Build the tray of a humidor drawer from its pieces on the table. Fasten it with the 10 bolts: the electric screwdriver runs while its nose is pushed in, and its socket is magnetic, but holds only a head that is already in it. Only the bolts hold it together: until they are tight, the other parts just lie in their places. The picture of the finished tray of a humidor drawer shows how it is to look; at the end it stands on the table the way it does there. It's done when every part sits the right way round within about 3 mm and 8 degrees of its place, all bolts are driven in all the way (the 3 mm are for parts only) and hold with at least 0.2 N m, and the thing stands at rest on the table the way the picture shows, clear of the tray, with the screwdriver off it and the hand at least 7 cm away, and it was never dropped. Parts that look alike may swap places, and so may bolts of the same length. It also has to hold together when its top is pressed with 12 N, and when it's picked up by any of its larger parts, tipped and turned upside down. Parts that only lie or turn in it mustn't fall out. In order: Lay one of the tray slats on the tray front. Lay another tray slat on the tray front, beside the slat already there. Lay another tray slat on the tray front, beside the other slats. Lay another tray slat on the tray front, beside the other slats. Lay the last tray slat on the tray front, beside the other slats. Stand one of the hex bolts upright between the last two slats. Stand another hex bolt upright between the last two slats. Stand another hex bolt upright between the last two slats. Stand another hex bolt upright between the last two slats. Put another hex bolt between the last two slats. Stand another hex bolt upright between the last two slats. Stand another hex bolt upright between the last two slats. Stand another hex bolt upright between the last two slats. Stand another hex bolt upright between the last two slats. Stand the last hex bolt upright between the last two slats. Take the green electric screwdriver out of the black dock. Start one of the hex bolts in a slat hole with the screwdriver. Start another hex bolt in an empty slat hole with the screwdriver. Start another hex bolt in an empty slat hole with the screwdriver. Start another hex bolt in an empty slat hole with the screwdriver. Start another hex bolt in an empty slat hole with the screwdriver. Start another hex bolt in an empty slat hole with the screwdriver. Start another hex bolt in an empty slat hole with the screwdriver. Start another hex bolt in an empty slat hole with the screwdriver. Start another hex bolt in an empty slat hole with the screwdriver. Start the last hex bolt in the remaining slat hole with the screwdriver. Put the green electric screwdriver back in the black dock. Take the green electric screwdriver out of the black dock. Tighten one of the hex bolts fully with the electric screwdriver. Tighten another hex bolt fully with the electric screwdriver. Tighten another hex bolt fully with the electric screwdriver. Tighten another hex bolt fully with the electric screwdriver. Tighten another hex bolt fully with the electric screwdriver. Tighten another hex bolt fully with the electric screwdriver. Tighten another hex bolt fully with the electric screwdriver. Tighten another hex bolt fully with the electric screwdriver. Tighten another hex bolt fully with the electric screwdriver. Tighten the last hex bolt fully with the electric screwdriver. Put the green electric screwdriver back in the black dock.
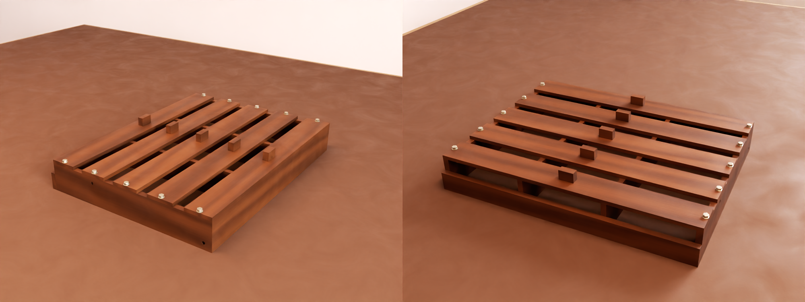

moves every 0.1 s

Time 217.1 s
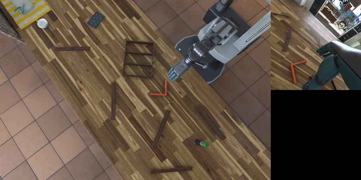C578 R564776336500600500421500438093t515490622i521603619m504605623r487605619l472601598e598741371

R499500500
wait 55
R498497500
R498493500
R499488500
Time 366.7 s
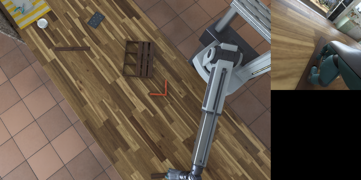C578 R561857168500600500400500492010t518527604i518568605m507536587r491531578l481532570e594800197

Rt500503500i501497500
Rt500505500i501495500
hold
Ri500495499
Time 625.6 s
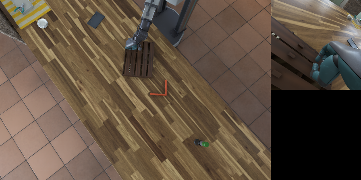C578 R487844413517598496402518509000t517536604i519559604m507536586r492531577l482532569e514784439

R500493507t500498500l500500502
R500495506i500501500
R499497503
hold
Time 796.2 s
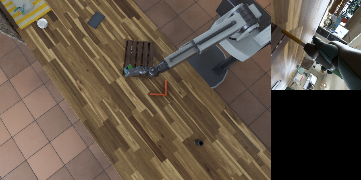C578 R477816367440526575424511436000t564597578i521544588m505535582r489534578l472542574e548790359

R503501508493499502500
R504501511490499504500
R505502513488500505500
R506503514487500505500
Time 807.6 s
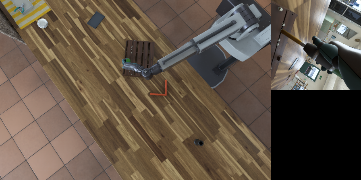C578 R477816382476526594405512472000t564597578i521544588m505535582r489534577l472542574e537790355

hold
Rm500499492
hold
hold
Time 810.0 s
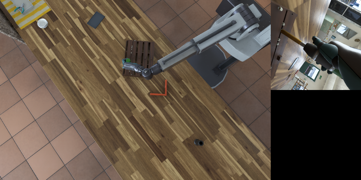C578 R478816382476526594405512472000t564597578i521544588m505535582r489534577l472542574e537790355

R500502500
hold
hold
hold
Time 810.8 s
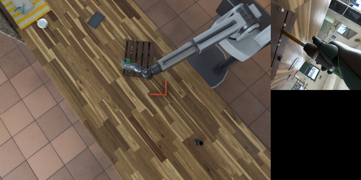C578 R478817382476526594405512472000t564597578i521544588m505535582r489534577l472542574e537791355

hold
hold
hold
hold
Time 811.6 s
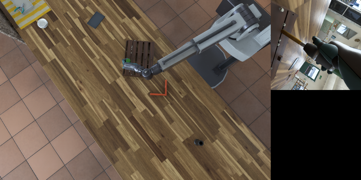C578 R478817382476526594405512472000t564597578i521544588m505535582r489534577l472542574e537791355

hold
hold
hold
hold
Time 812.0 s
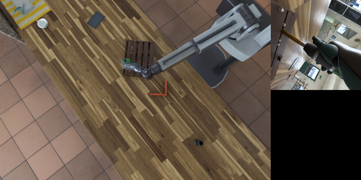C578 R478817382476526594405512472000t564597578i521544588m505535582r489534577l472542574e537791355

hold
hold
hold
hold
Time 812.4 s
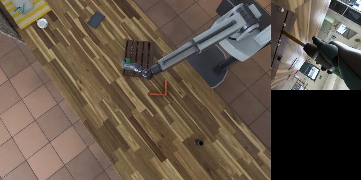C578 R478817382476526594405512472000t564597578i521544588m505535582r489534577l472542574e537791355

R500500500
hold
R499500500
R499498500
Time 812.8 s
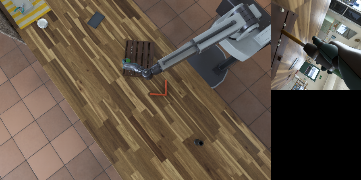C578 R478817382476526594405512472000t564597578i521544588m505535582r489534577l472542574e537791355

R500495500
R500492500
R500490500
R500491500
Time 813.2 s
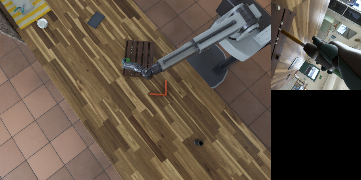C578 R478814382476526594405512472000t564597578i521544588m505535582r489534577l472542574e537789355

hold
R500498500
hold
hold
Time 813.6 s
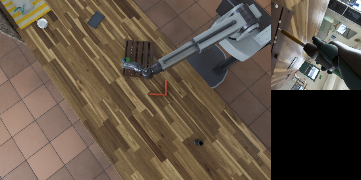C578 R478813382476526594405512472000t564597578i521544588m505535582r489534577l472542574e537788355

hold
hold
hold
hold
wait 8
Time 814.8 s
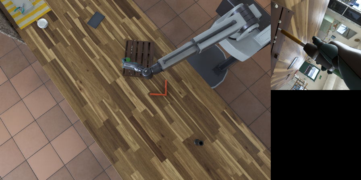C578 R478813382476526594405512472000t564597578i521544588m505535582r489534577l472542574e537788355

hold
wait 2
R502498498499499500500
R505495495
R511492490499499500500
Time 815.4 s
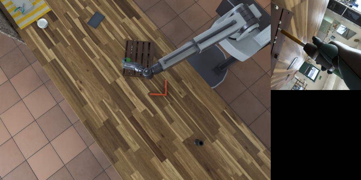C578 R479812381475526593405512471000t564597578i521544588m505535582r489534577l472542574e538787355

R517492485500498500500
R522493481500497500500
R526494478499497500500
R525497479499497500500
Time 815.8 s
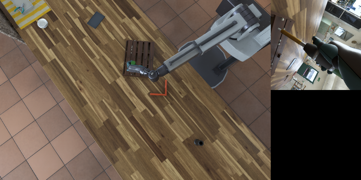C578 R488809374471526592406511468000t564597578i521544588m505535582r489534577l472542574e548784350

R520503483500498500500
R512508489500499500500
R505509496
R500506500
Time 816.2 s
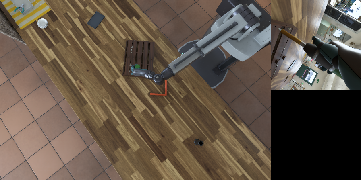C578 R494812369469526592407511466000t564597578i521544588m505535582r489534577l472542574e554787347

R499503500
hold
hold
hold
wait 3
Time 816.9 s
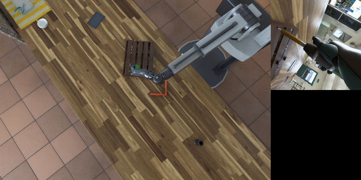C578 R493813369469526592407511466000t564597578i521544588m505535582r489534577l472542574e554787346

hold
hold
hold
hold
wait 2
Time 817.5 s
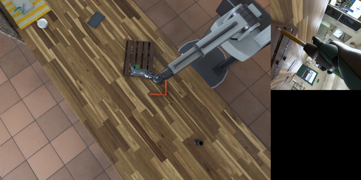C578 R493813369469526592407511466000t564597578i521544588m505535582r489534577l472542574e554787346

hold
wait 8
R499501500
R499502500
R499502501
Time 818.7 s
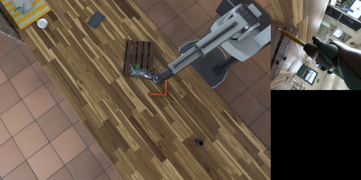C578 R493813369469526592407511466000t564597578i521544588m505535582r489534577l472542574e554788346

R500502501
hold
R500501500
hold
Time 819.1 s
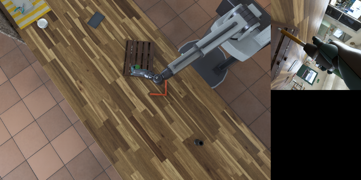C578 R493814369469526592407511466000t564597578i521544588m505535582r489534577l472542574e554788347

Rl501499498
hold
hold
hold
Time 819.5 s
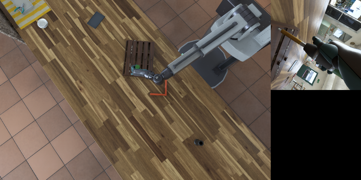C578 R493814369469526592407511466000t564597578i521544588m505535582r489534577l472541573e554788347

hold
hold
hold
hold
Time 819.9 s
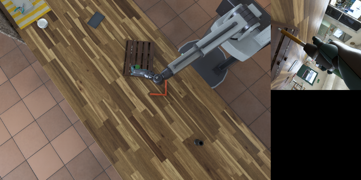C578 R493814369469526592407511466000t564597578i521544588m505535582r489534577l472541573e554788347

hold
hold
R499499500
R499498499
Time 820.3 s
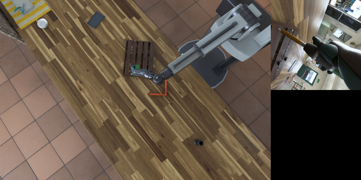C578 R493814369469526592407511466000t564597578i521544588m505535582r489534577l472541573e554788347

hold
hold
hold
R500500500
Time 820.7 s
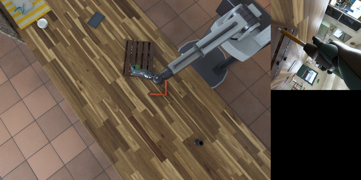C578 R493813369469526592407511466000t564597578i521544588m505535582r489534577l472541574e554788346

R500501500
R500502501
hold
R499500500
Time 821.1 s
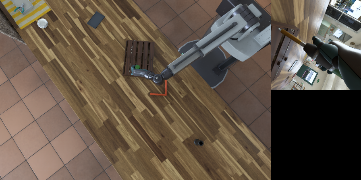C578 R493814369469526592407511466000t564597578i521544588m505535582r489534577l472541574e554789347

hold
hold
hold
hold
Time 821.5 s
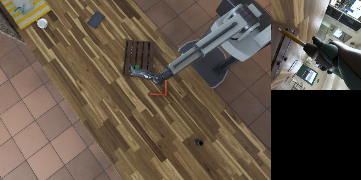C578 R493814369469526592407511466000t564597578i521544588m505535582r489534577l472541574e554789346

hold
hold
hold
hold
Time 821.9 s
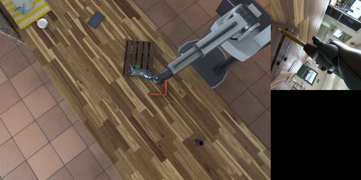C578 R493814369469526592407511466000t564597578i521544588m505535582r489534577l472541574e554789346

hold
hold
hold
hold
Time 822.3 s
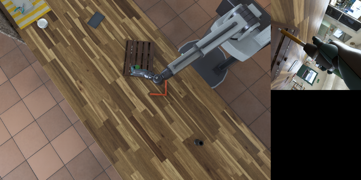C578 R493814369469526592407511466000t564597578i521544588m505535582r489534577l472541574e554789346

hold
hold
hold
hold
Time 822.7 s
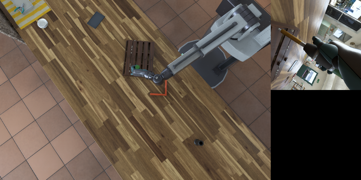C578 R493814369469526592407511466000t564597578i521544588m505535582r489534577l472541574e554789346

hold
R500501500
R500502500
R500503500
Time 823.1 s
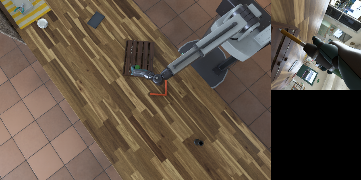C578 R493815369469526592407511466000t564597578i521544588m505535582r489534577l472541574e554789346

R500502500
R500501500
hold
hold
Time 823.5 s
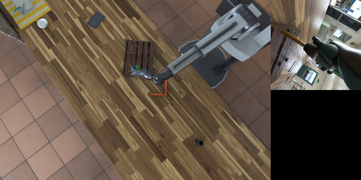C578 R493816369469526592407511466000t564597578i521544588m505535582r489534577l472541574e554790346

hold
hold
hold
hold
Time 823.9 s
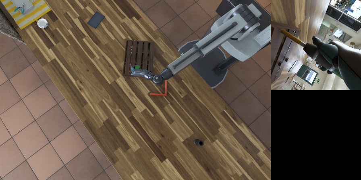C578 R493816369469526592407511466000t564597578i521544588m505535582r489534577l472541574e554790346

hold
hold
hold
hold
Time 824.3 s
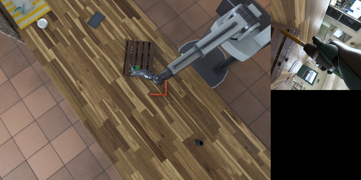C578 R493816369469526592407511466000t564597578i521544588m505535582r489534577l472541574e554790346

hold
hold
hold
hold
